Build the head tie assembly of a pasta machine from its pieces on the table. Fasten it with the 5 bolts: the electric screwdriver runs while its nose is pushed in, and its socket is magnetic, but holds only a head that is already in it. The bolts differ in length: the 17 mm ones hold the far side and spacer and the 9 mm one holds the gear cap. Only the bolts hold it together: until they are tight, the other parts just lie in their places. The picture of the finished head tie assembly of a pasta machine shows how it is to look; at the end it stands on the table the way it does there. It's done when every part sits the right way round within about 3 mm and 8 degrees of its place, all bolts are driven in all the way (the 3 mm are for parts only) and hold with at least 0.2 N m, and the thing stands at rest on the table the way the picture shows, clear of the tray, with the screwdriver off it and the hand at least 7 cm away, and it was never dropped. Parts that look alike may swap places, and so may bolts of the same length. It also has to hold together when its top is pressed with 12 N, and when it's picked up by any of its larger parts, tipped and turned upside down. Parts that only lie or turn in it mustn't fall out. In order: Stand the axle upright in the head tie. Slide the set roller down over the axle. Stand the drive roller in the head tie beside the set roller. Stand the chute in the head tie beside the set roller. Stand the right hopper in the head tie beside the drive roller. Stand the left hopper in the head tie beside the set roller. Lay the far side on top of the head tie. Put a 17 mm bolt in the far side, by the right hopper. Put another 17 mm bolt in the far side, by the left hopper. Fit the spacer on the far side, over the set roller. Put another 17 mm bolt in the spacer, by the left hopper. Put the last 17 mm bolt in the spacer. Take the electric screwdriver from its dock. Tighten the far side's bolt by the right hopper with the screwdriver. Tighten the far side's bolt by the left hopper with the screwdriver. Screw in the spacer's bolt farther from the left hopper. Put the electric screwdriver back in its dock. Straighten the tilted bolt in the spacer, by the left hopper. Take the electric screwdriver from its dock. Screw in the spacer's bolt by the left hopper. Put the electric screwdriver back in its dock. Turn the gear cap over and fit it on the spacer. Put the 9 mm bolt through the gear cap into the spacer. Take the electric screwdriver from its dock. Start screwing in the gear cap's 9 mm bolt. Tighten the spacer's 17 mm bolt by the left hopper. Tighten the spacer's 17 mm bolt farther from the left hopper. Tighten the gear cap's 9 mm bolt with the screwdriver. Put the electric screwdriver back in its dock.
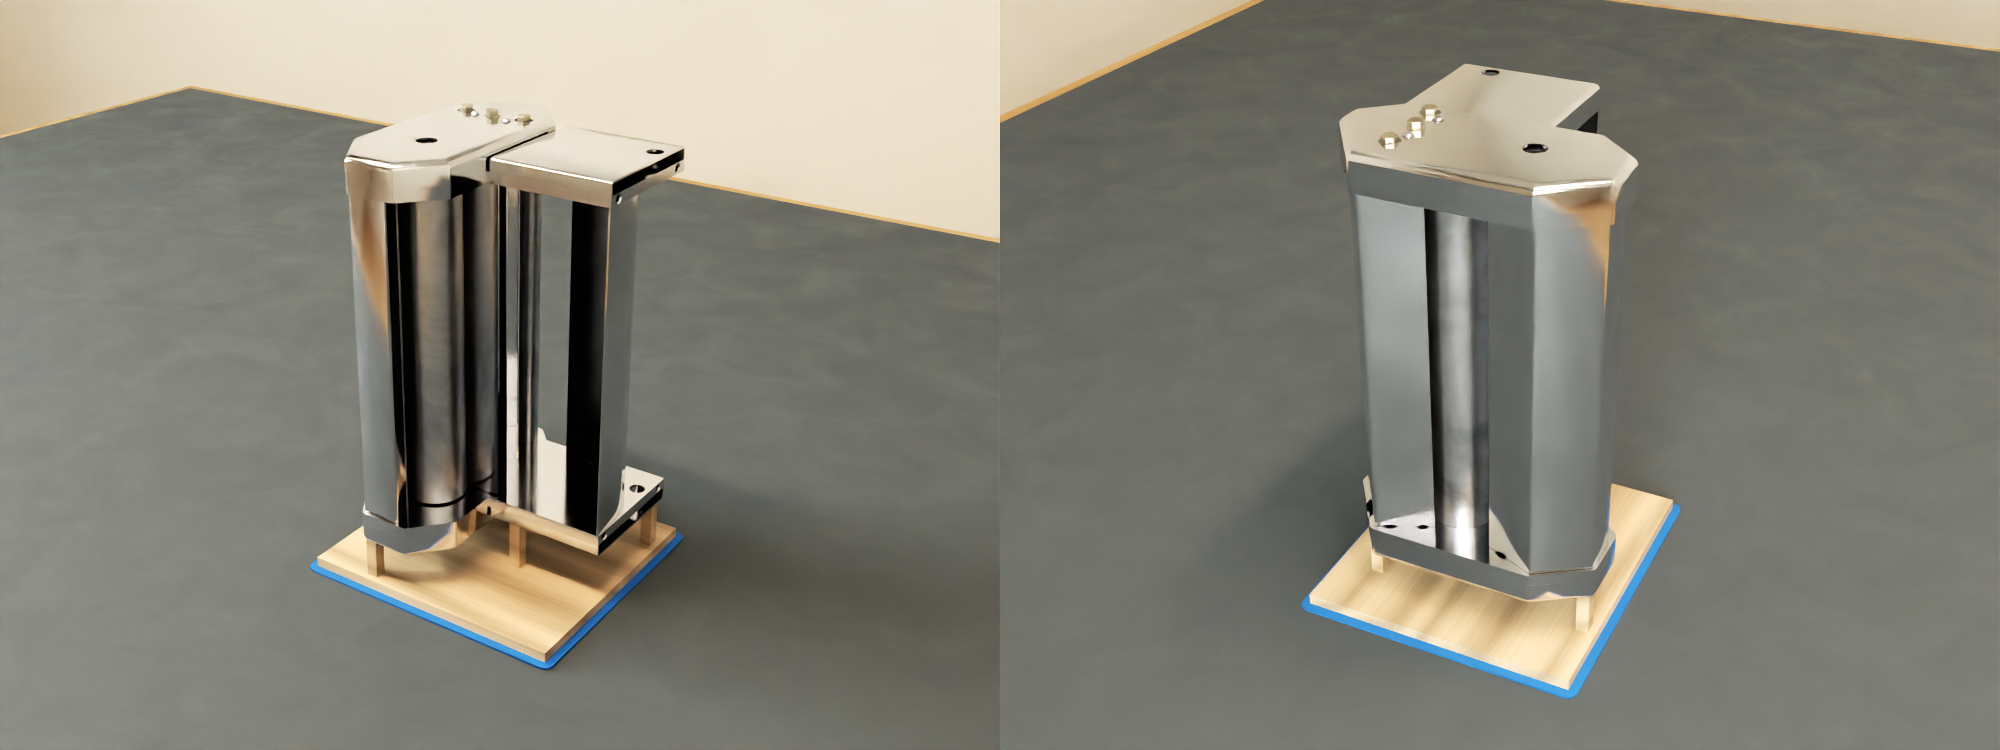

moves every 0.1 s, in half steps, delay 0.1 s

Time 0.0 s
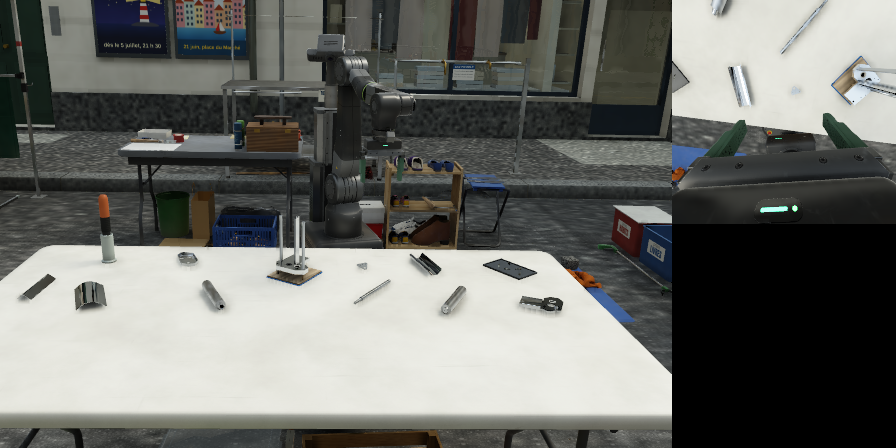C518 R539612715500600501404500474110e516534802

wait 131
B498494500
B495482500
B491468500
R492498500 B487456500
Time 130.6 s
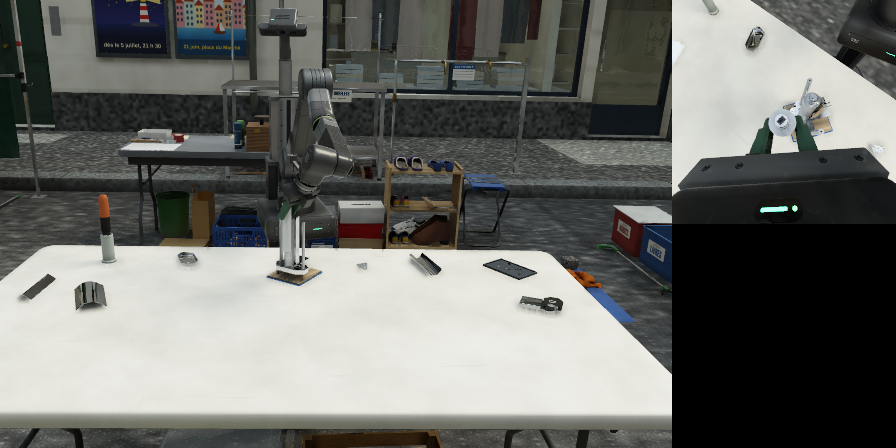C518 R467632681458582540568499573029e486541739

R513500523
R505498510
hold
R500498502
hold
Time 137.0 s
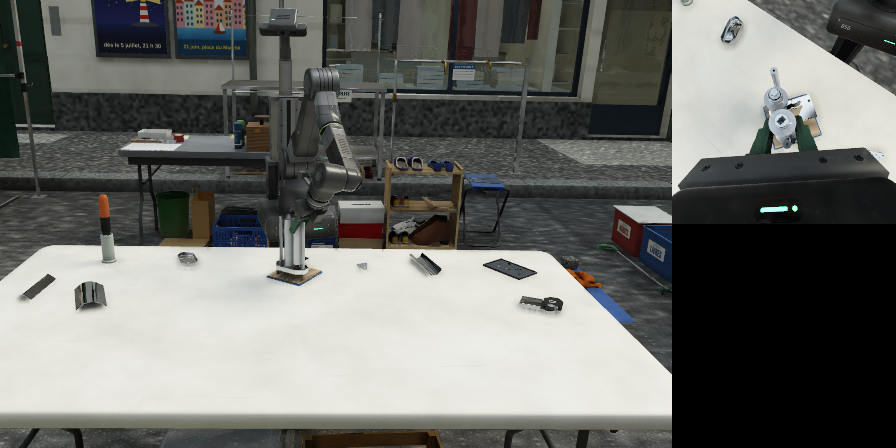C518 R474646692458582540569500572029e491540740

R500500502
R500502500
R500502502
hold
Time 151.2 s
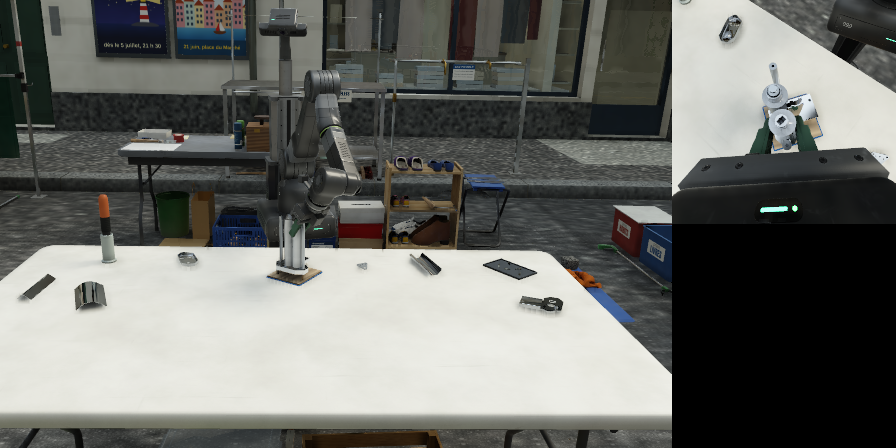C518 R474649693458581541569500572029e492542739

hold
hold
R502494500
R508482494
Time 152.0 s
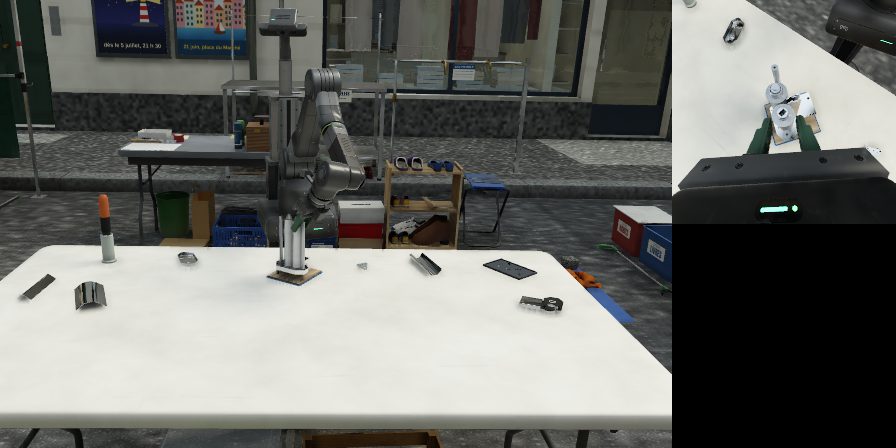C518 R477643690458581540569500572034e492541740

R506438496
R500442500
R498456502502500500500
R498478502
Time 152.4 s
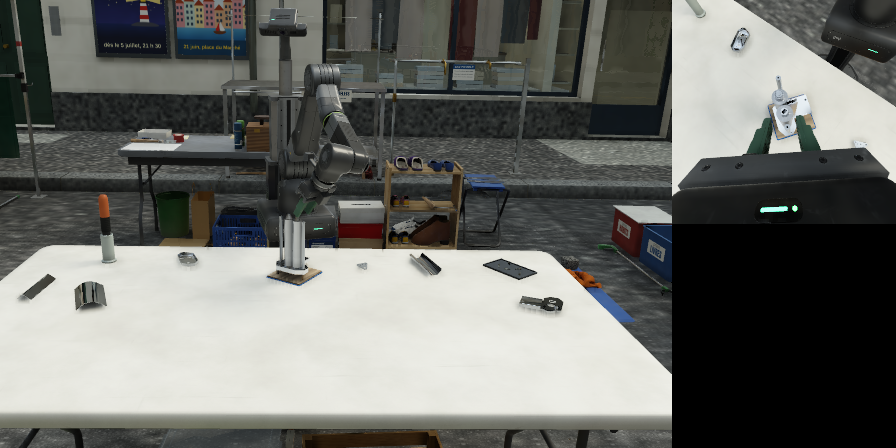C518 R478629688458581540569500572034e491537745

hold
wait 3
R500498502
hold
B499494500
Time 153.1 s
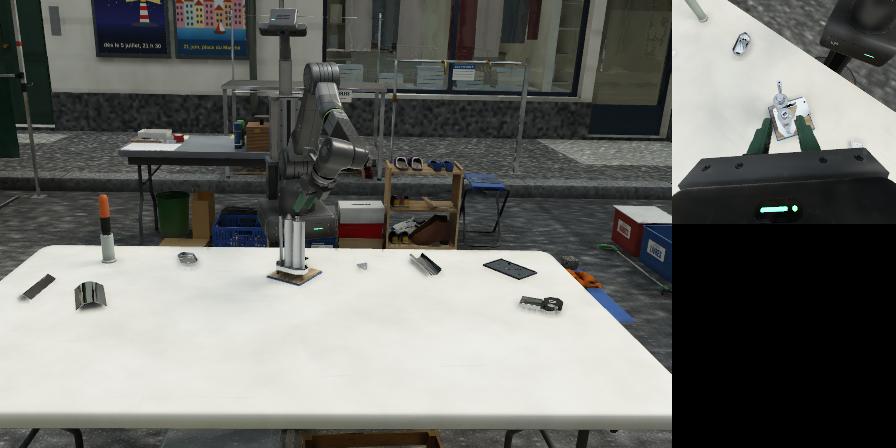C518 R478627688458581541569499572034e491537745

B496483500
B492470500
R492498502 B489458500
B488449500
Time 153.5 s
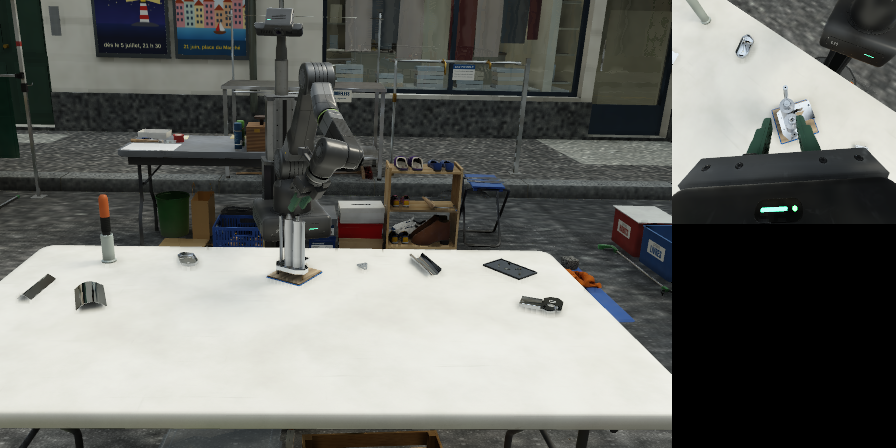C518 R469627688458581541569500572034e478536745

B487443500
B485441500
B485440499
B486443499
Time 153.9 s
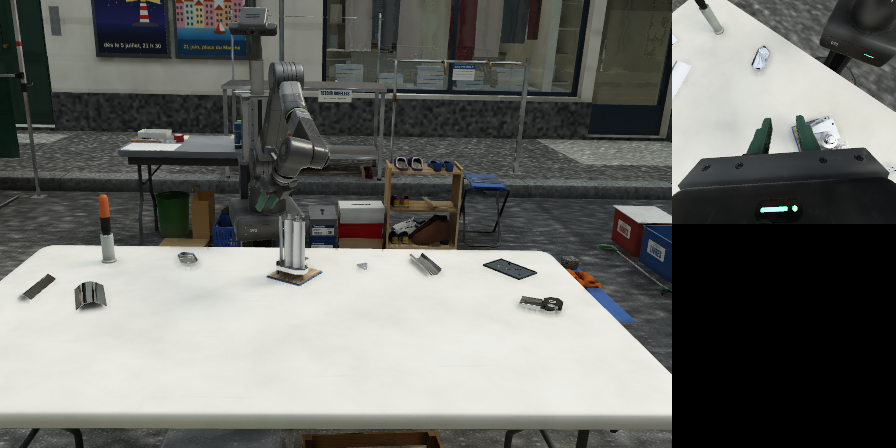C518 R447627687458581541569499572034e459537744

B487448500
B489457500
B492468500
B495480500
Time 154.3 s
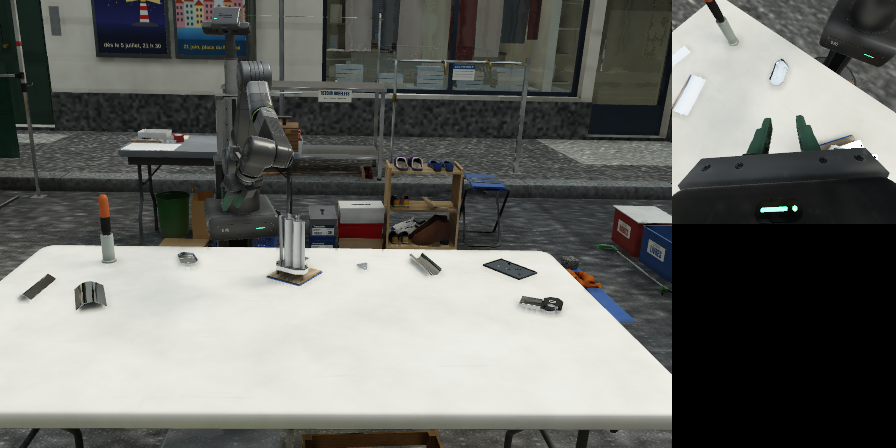C518 R423627687458581541569499572034e436537744

hold
hold
hold
hold
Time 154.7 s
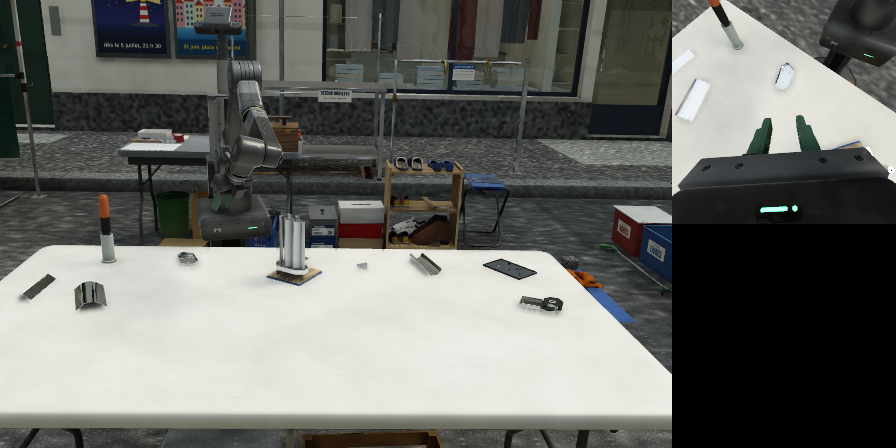C518 R418627687458581541569499572034e431537744

hold
hold
hold
hold
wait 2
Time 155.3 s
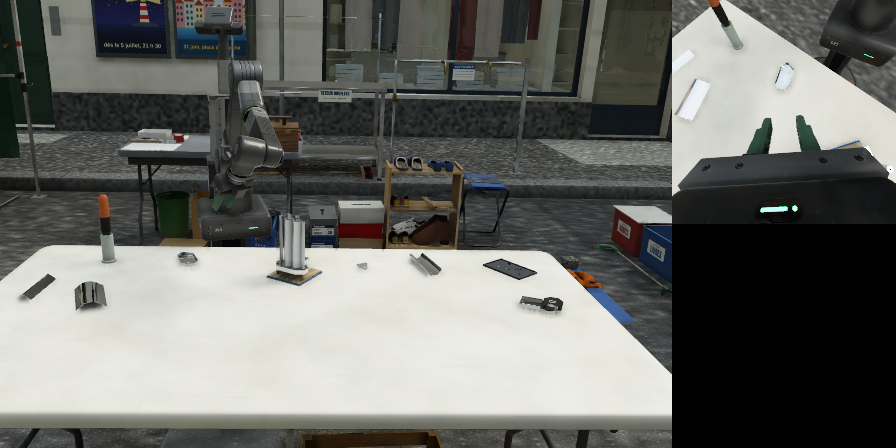C518 R418627687458581541569499572034e431537744

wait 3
R496500500498500500540
R484506495496504496540
R467512488494506494540
R449516481490508493540
R438518476488508493530
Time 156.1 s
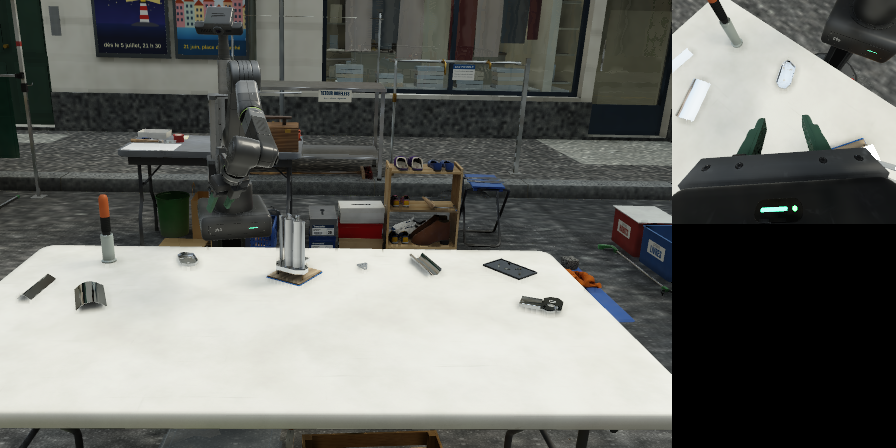C518 R415629685461583540571500571062e428537743

R428522472488508493500
R422526466487510491500
R416528465487510491500
R414528465485510491500
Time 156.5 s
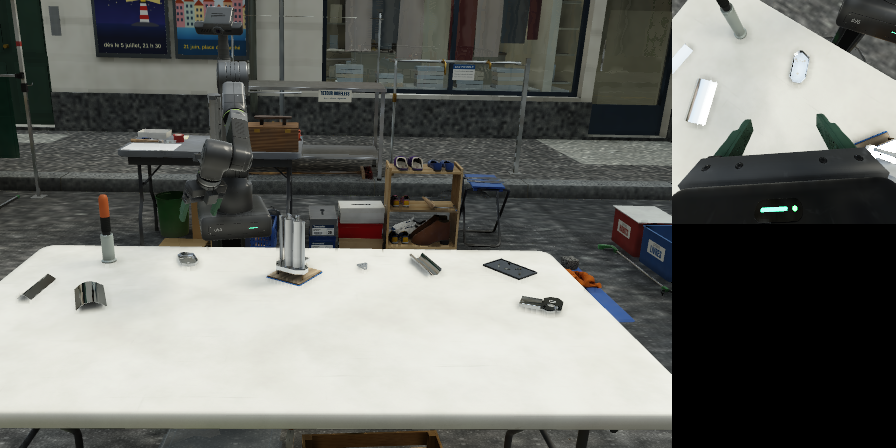C518 R400634679468588535576501565092e420538739

R414530465485510491500
R412530463486508493500
R412532463486508493500
R412532463488510493500
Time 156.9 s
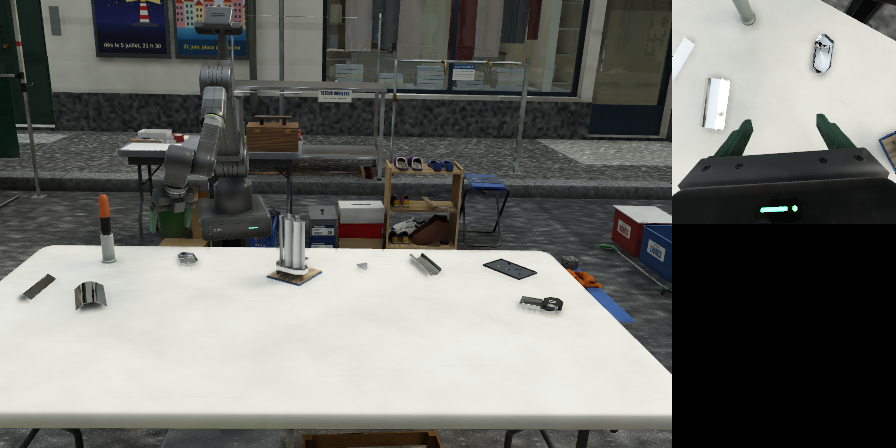C518 R381641671477593528580502559092e409541734

R412532465487510491500
R414534465485510491500
R416536465486510493500
R416538465486510493500
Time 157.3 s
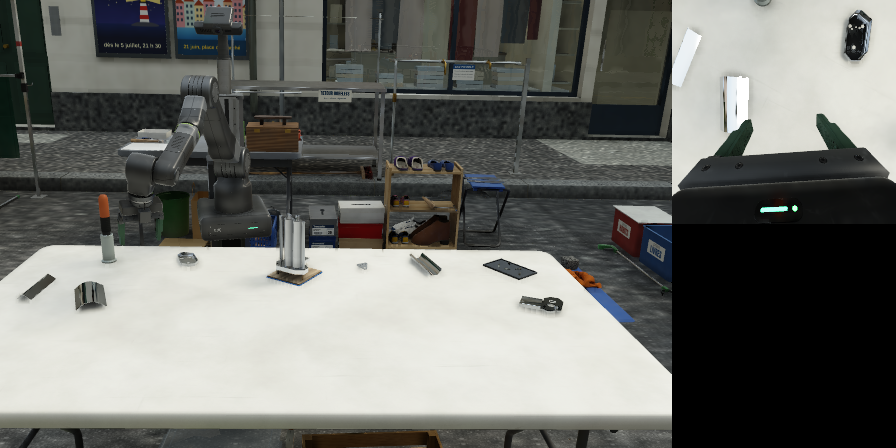C518 R361648662486597520585502553092e396548728

R416540467485510491500
R418540469485510491500
R426544470486508493500
R434546472486508493500
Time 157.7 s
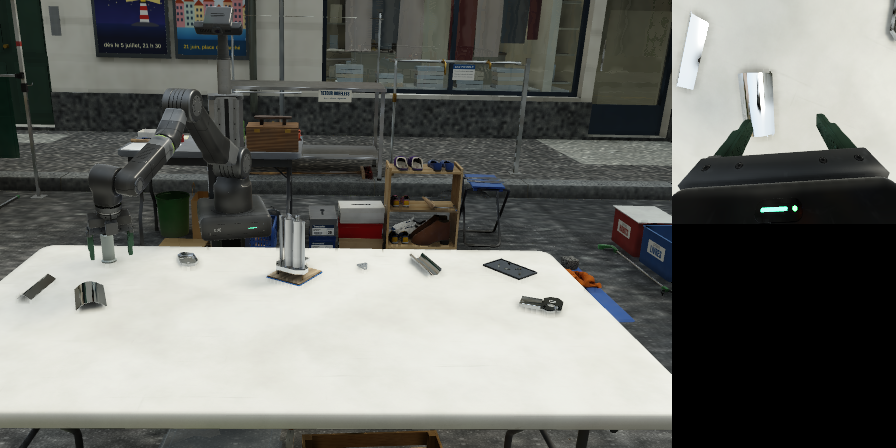C518 R341659653494599510589501545092e381561721

R448546475488508493500
R463546482490508493500
R479542491492506496500
R492534498494504498500
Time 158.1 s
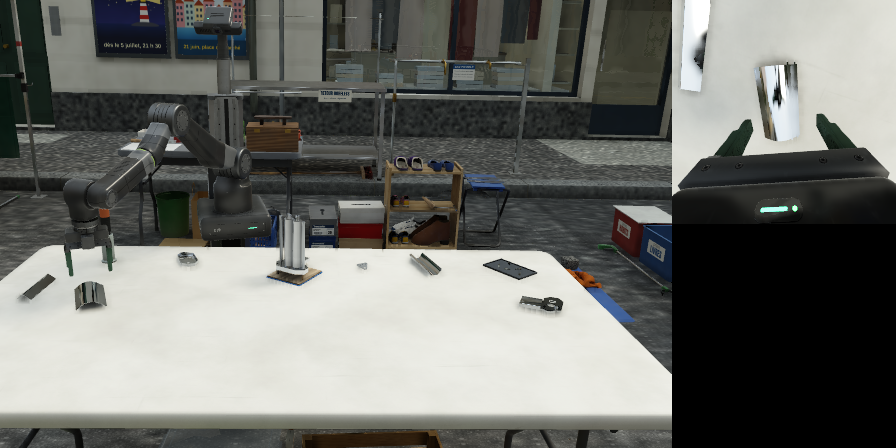C518 R331668649500600503592499540092e375569719

R500518502
hold
hold
hold
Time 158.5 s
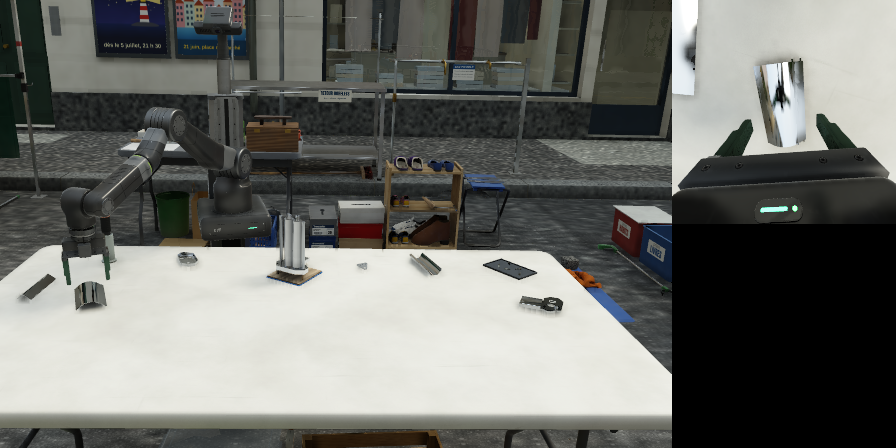C518 R330673648501600500592499539092e373571718

hold
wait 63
R500510504500498500500
R498526506500496500500
R496540504
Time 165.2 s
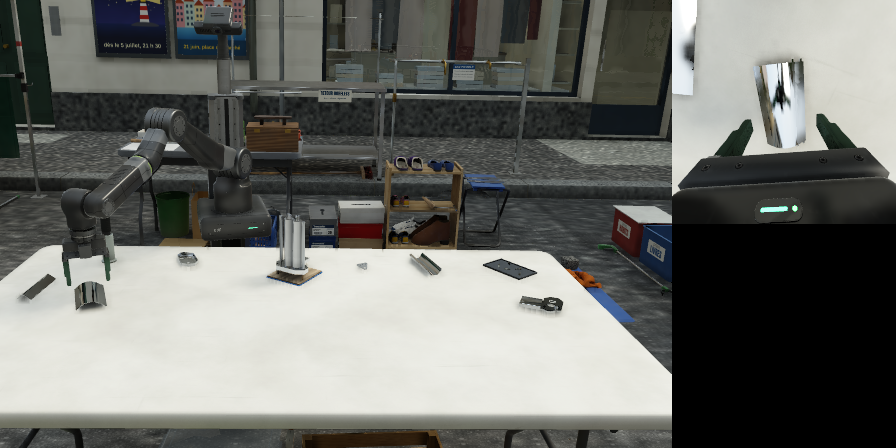C518 R330675648501600500592499540092e373572718

R498546502498498500500
R500542502
R500528502
R502514504
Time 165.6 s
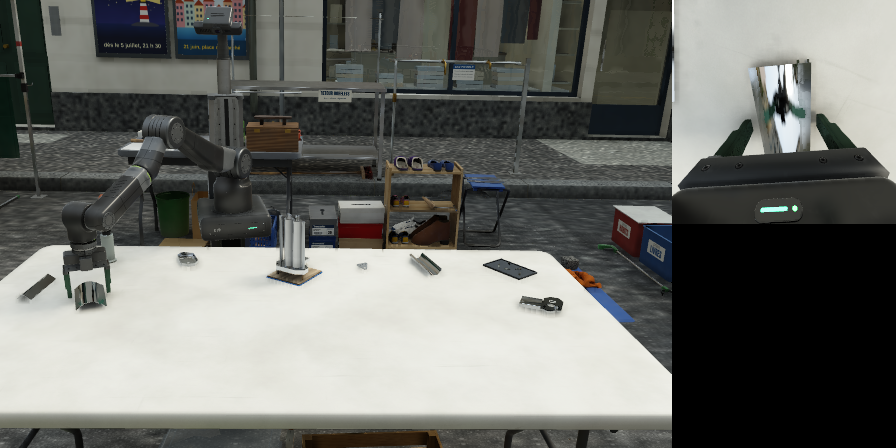C518 R329684649501600500591499541092e372577716

R502504502
hold
R500498502500500500497
hold
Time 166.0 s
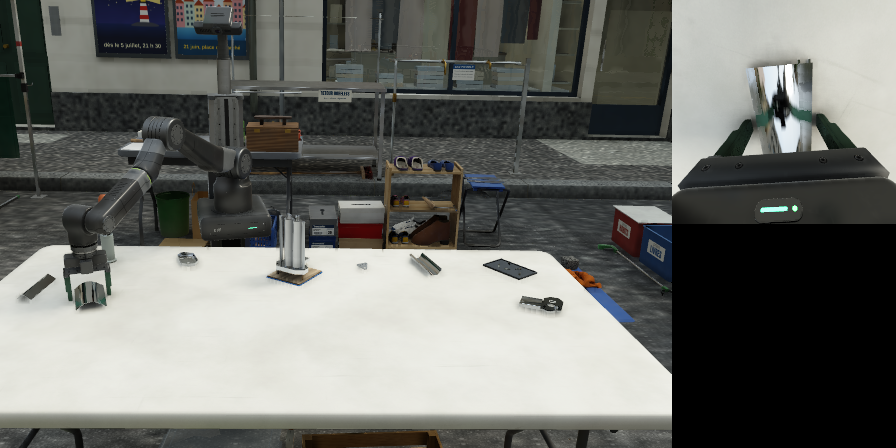C518 R329686649501600500591499541092e372578715

hold
R502496502500500502497
hold
R502498502500500500497
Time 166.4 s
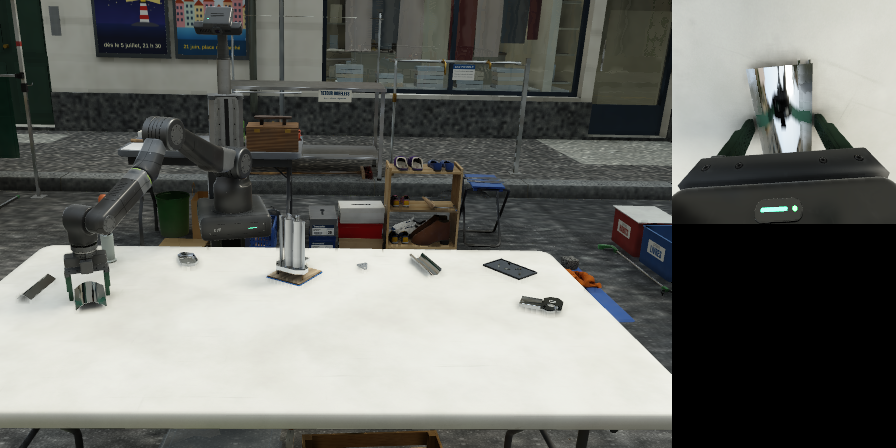C518 R329686649500600500591500541086e372578715

R500498502
R500498502500500500497
hold
R502498502500500500497
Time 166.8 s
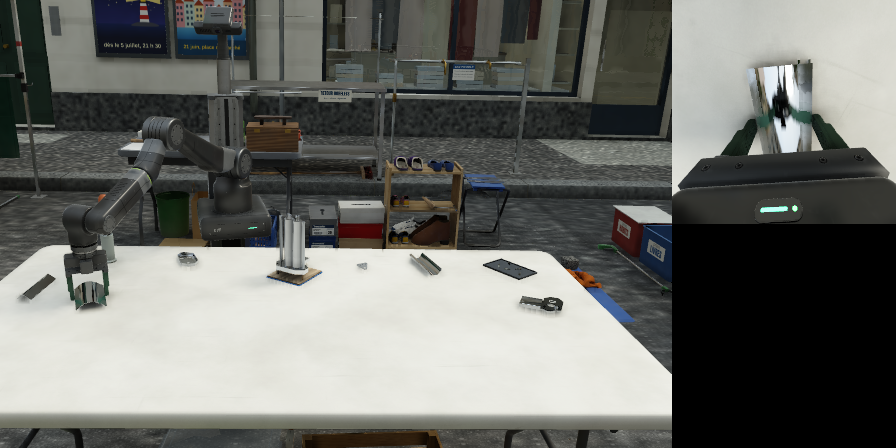C518 R329686649500600500591500541080e372578715

hold
R502498502500500500497
hold
R502500502500500500497
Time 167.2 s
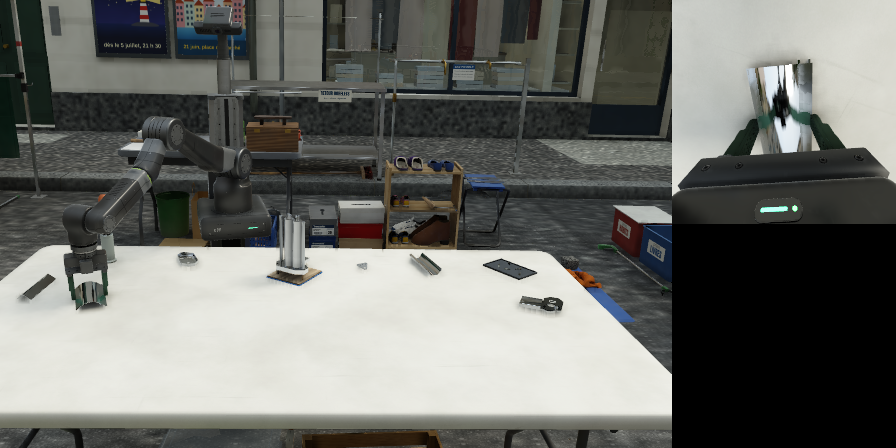C518 R329685649500600500591500541074e372578715

hold
R500500502500500500497
hold
R500502502500500500497
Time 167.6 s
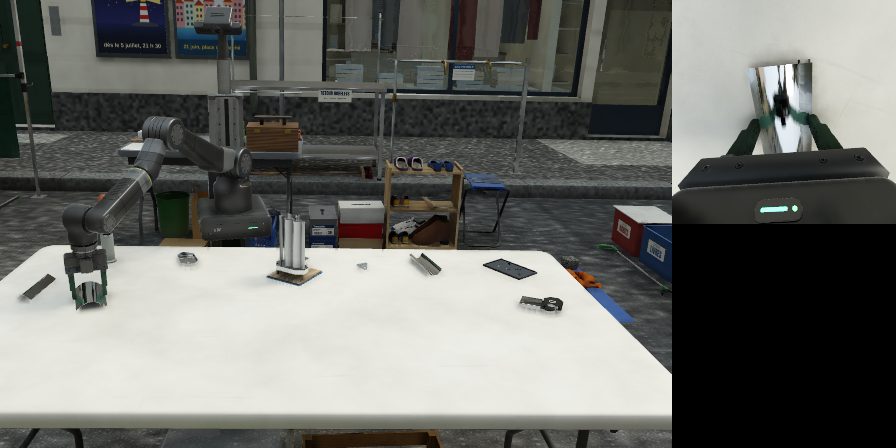C518 R329685649500600500591500541070e372578715

hold
R502504504500498500497
hold
R502504504500500500497
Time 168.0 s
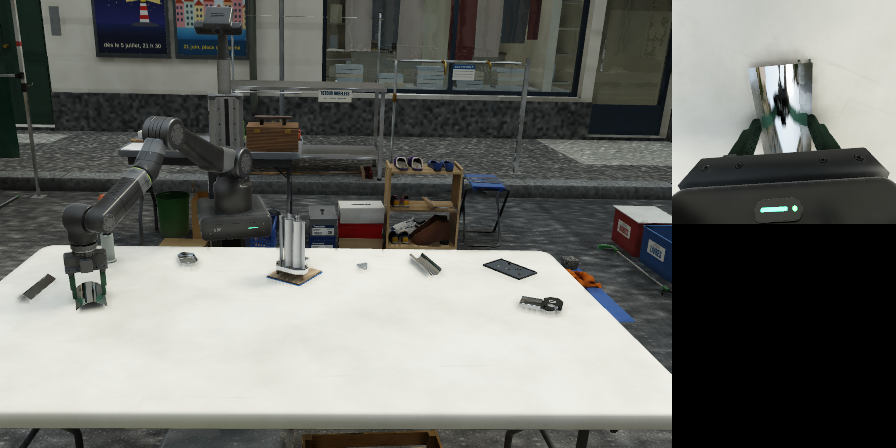C518 R329685649500600500591499541066e372578715

hold
R502506504500500500497
hold
R500506504500500500497
hold
R502506504500500500497
hold
R502506504500500500497
hold
R502508504500500500497
hold
R502508504502500500497
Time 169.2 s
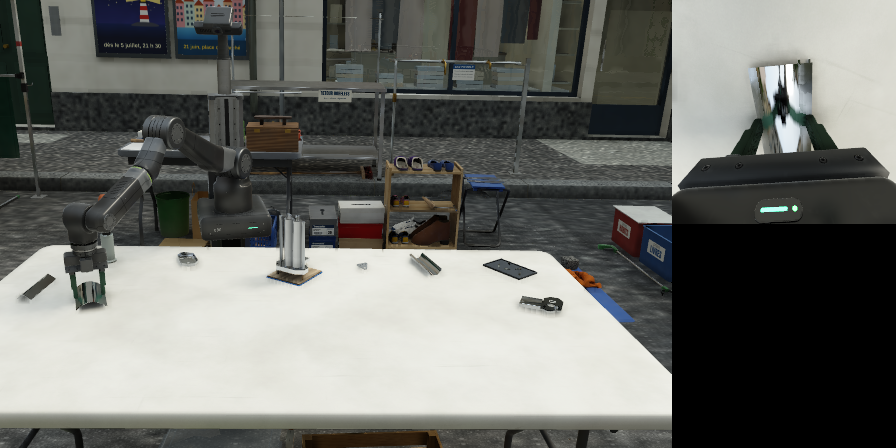C518 R329684649500600499591500541062e372577716

hold
R502508504500500500497
hold
R502508504500500500497
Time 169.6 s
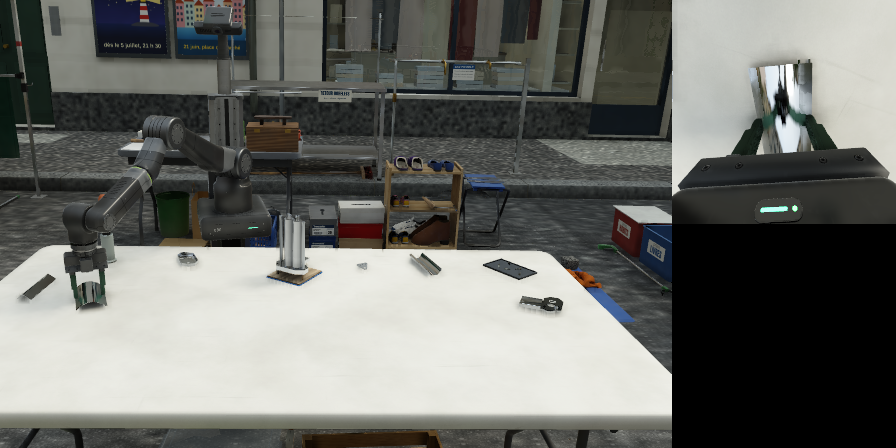C518 R329684649500600500591500541061e372577715

hold
hold
R500508504500500500497
hold
hold
R502508502500500500497
hold
hold
R502508504500500500497
hold
hold
R502508504500500500497
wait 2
R502508504502500500497
hold
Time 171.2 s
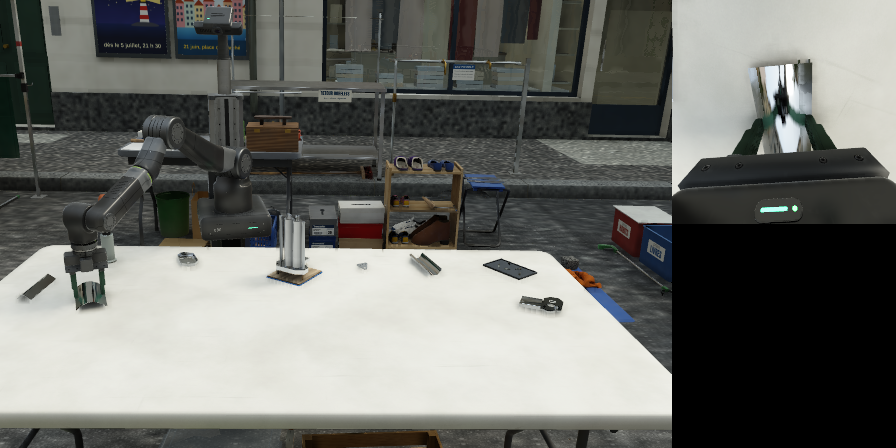C518 R329684649500600500591500541060e372577716

R502510504500500500497
hold
hold
R502510504500500498497
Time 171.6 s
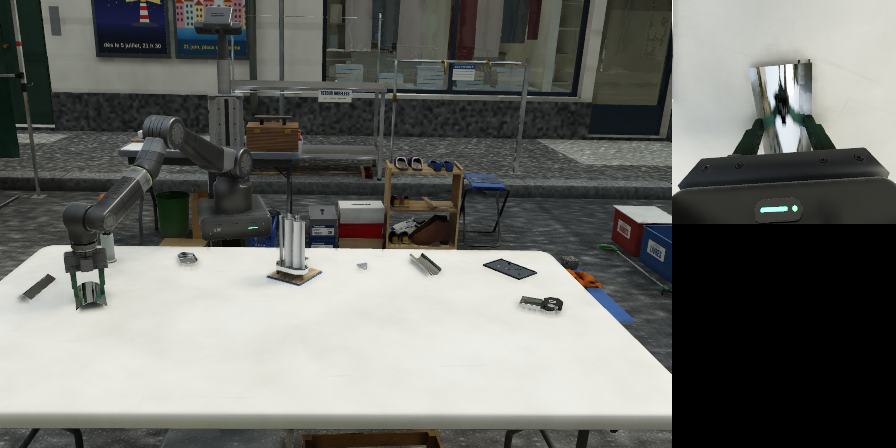C518 R329684649500600500591500541059e372577715

hold
R506514504502496500500
R514520505502490500497
R524520505500482498500
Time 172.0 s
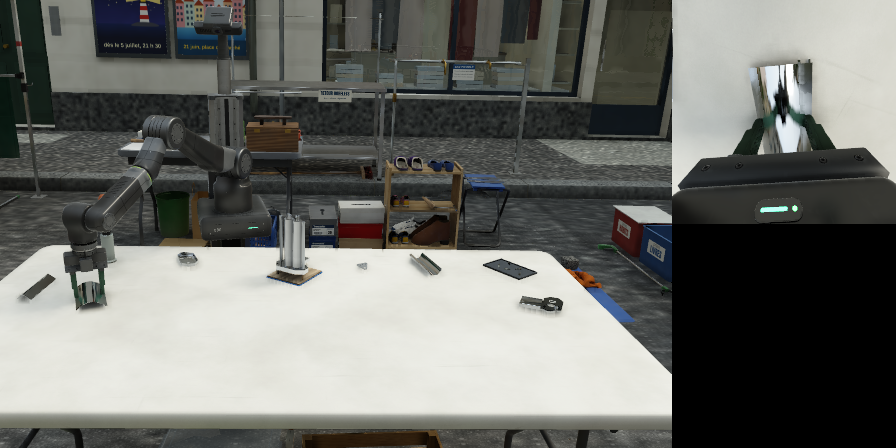C518 R329684649500600500591500542059e372577715

R534522506502476498500
R547522507504470496500
R553522509504468496500
R555522509504464496500
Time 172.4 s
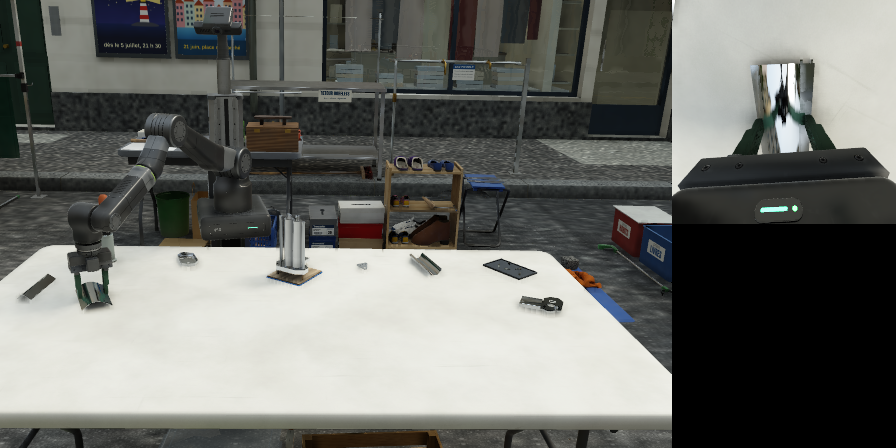C518 R333684649499600499584502555059e374575716

R555522509504464496500
R549522509504468494500
R545522507504472494500
R537522508504478496500
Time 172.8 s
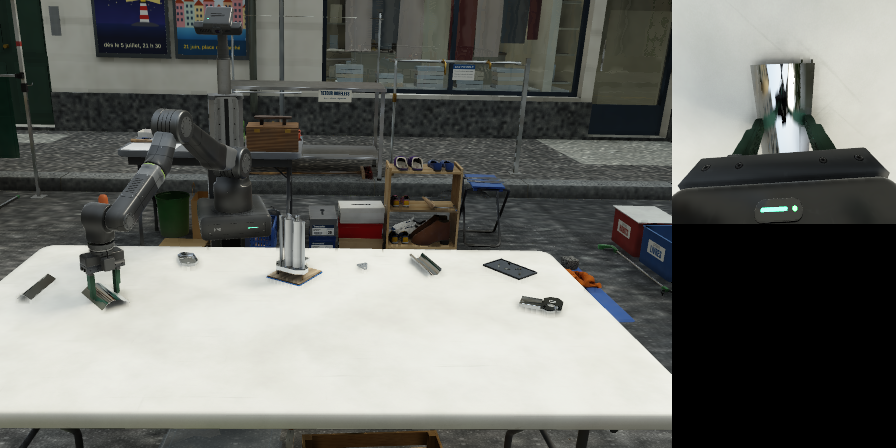C518 R341684649499600498568502573059e379572716

R532522506506482496500
R524522507
hold
hold
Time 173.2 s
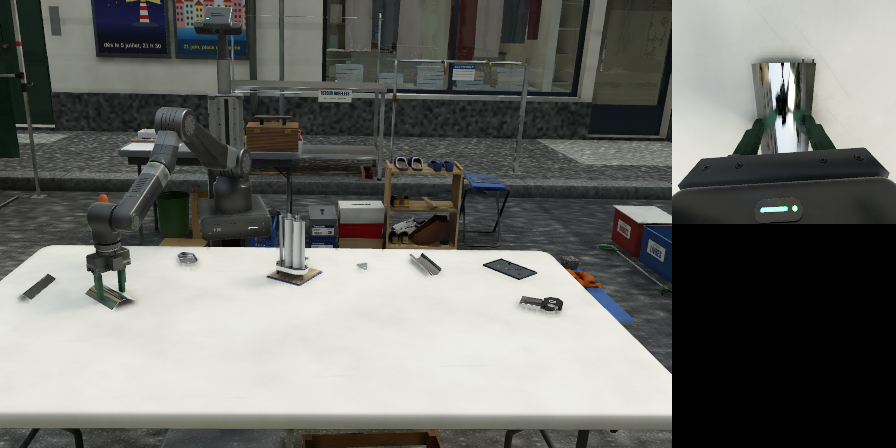C518 R345684649499600499560502580059e381571716

hold
hold
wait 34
R512522505504496496512
R510516505
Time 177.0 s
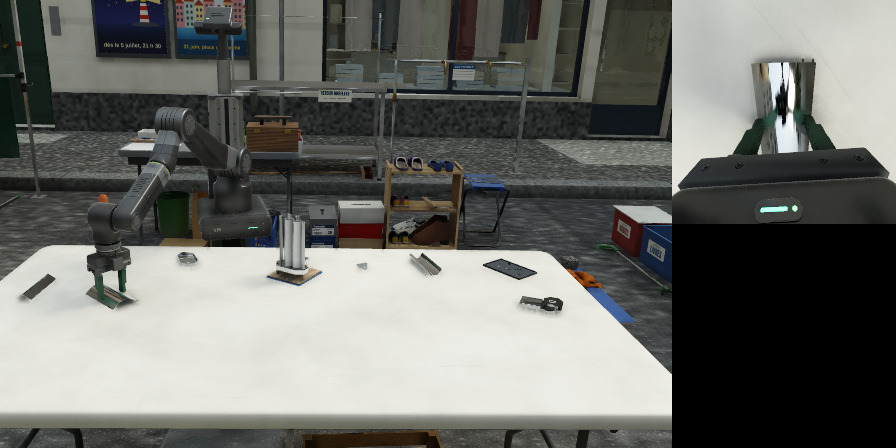C518 R345684649499600499560502580058e381571716

R506508506
R504500504
R498486502
R496472502
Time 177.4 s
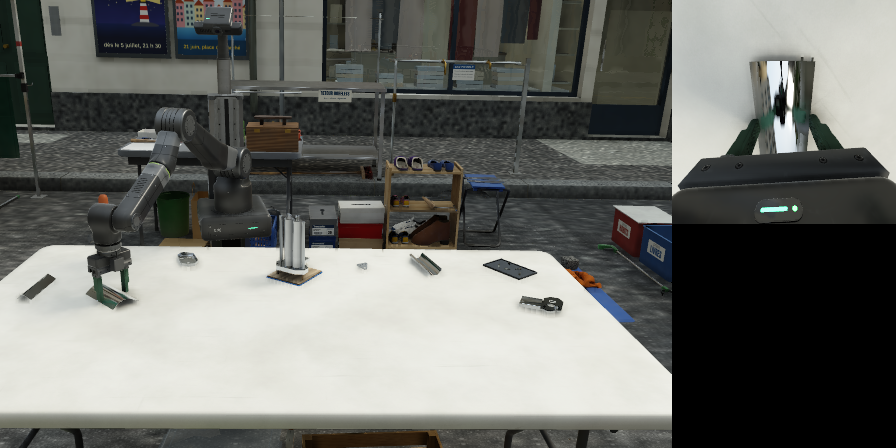C518 R346684649500600500559500581070e381571716

R498466502
R500468502
R500474502
R500484502
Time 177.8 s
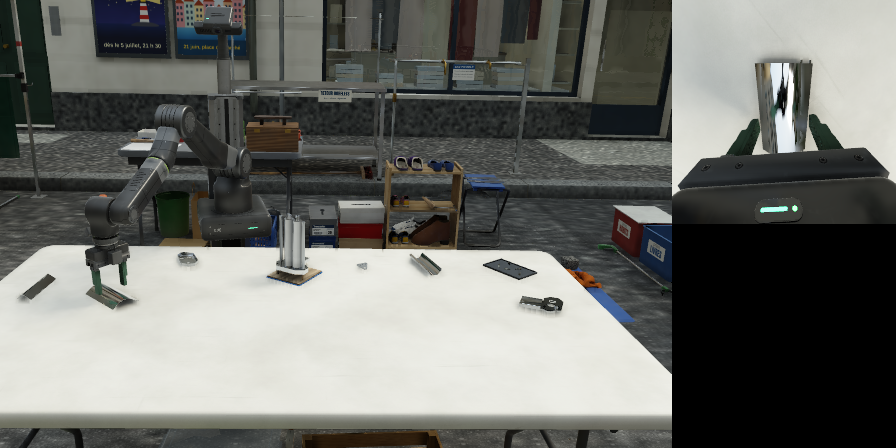C518 R345679649501600500558499581070e381568717

R500494502
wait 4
R502498502
hold
hold
hold
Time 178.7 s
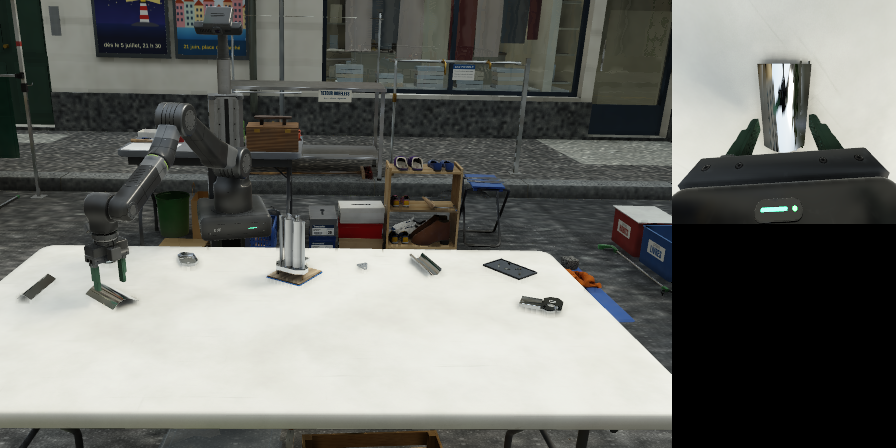C518 R345677649501600500558499581070e381567718

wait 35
R500494502498500500460
R500486502496496500460
R498480502492490498460
R496482504488484499500
R492484506486480499460
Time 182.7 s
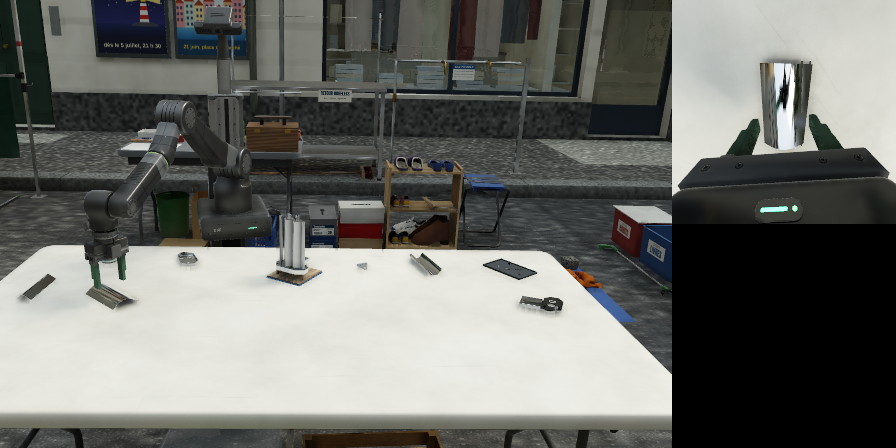C518 R344674649502600496554502584058e381563720

R489486511482478499475
R485486511480474497500
R485488513478472497500
R485488513478472497500
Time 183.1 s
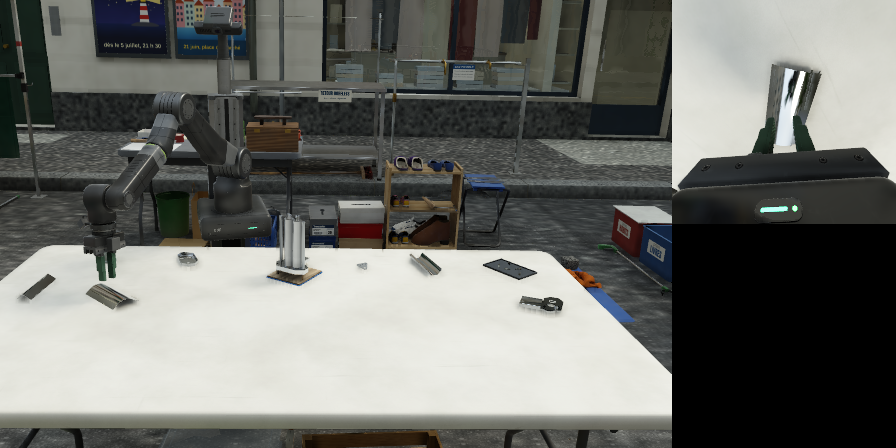C518 R341672651505598483538514591022e377557725

R485488517478472497500
R481488517478472497500
R481490517478472497500
R483492515478472497500
